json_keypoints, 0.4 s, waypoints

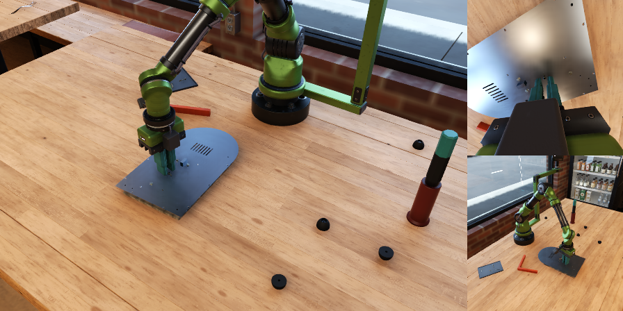R 424 -61 46, 0 0 -100, 98 -19 0, 12. Camera 968 527 720, -63 -45 -63, -58 81 0
{"arm": {"points": [423.5, -60.9, 165.6, 407.8, -57.9, 45.6, 439.3, -63.9, 45.6]}}

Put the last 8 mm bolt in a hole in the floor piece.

{"arm": {"points": [423.3, -61.7, 158.5, 407.7, -58.8, 38.4, 439.3, -64.8, 38.5]}}
